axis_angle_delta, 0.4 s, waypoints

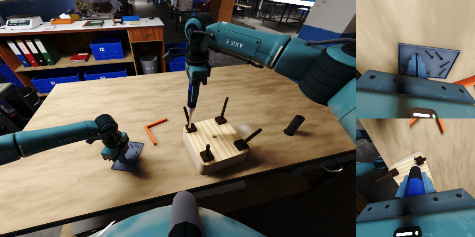R 553 -35 276, 0 1 -100, 99 17 1, 31. L 446 255 15, 0 0 -100, 98 -21 0, 2. Base. Head 2 43. Camera 112 3 576, 73 3 -68, 4 -100 0

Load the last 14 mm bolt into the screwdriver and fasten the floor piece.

right position: 0.0 0.0 -1.9; rotation: 0.29 0.91 -0.30 0.1; gripper: 0.0
left position: 0.0 0.0 -0.1; rotation: -0.70 0.70 0.15 0.2; gripper: 0.3
base: 0.0 0.0 0.0
head: 0.2 0.0
